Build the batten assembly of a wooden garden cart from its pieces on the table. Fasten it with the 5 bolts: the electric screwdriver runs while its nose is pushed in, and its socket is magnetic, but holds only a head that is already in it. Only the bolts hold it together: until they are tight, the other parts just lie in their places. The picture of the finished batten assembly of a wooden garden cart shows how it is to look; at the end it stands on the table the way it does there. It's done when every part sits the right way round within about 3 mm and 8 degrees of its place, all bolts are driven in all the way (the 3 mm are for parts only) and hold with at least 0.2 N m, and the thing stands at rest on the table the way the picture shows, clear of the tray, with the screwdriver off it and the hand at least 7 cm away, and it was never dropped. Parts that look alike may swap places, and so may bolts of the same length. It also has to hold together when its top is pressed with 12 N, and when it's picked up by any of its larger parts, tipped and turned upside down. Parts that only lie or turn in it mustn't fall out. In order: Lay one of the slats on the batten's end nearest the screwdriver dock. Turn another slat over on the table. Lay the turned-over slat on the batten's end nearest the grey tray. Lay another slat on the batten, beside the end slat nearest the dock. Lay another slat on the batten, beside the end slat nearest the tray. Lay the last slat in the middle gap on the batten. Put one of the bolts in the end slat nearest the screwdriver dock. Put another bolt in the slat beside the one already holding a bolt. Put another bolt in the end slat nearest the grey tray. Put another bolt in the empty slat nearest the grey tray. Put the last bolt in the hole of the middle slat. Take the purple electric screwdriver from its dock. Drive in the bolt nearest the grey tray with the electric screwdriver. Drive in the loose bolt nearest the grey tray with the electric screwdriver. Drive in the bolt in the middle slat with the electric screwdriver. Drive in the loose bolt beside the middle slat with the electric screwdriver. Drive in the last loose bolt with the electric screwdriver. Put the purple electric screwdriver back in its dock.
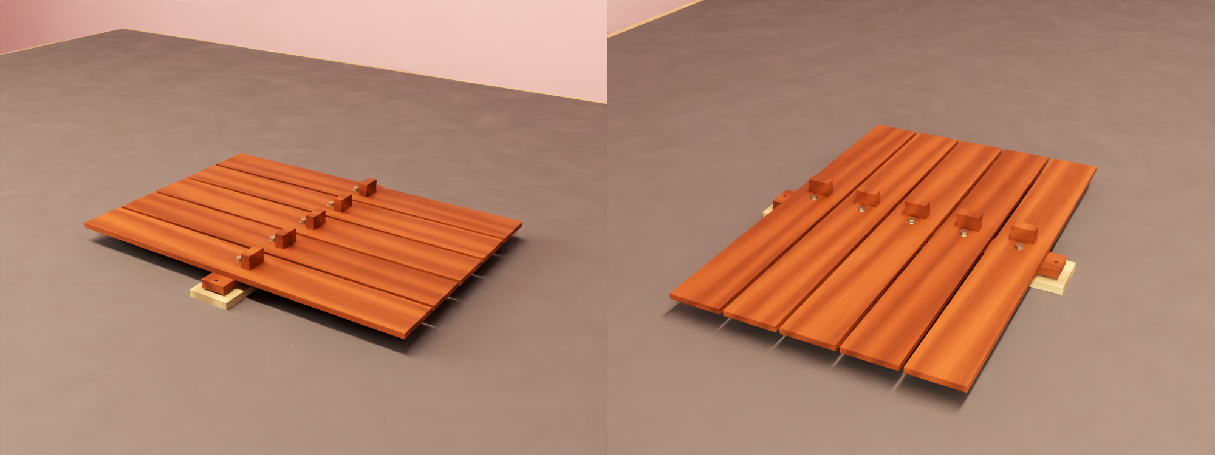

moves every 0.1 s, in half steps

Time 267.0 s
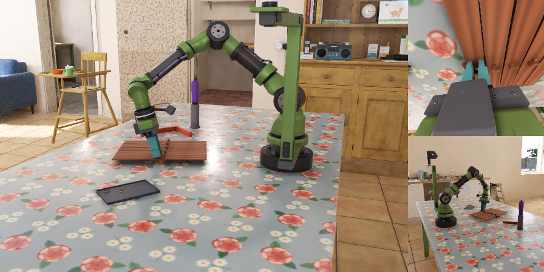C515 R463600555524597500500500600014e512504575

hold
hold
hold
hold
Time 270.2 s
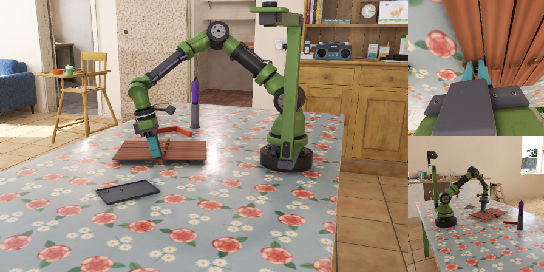C515 R463600555524597500500500600014e512504575

hold
hold
hold
hold
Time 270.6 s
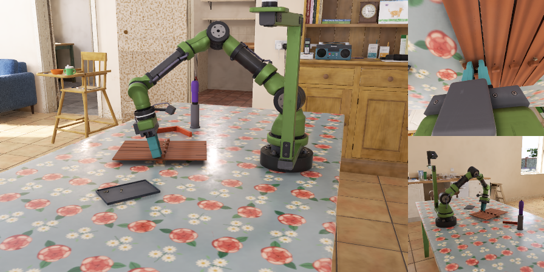C515 R463600555524597500500500600014e512504575

hold
hold
hold
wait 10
R500486500
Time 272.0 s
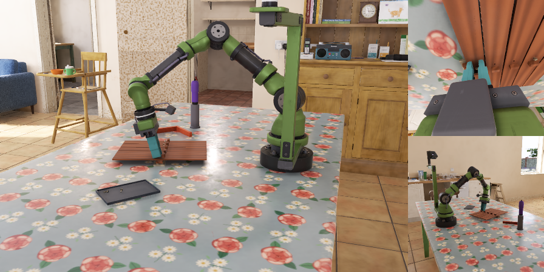C515 R463600555524597500500500600014e512504575

R501466498499498502500
R507446492499492504500
R517432486498484508500e542456499
R526420479496478511500
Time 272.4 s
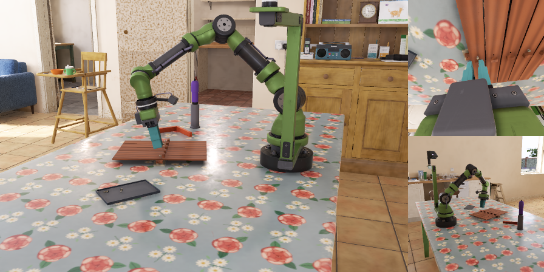C515 R465590553521598500494501600014e518497574

R532414472495472515500
R536410467495470515500
R538408466495470515500
R536406465495468515500
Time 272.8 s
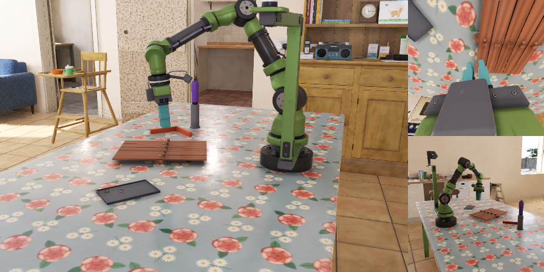C515 R472571547509600500473502596014e535484570

R534404465495468517500
R532406458490462518500
R530412446487454521500
R514432431482444524500
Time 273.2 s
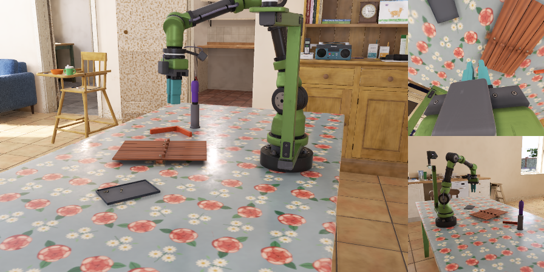C515 R478553539497600495451503587014e555475559

R496458419477436526500
R480490412471432524500
R466518409470432522500e451510556
R456542415474442517500
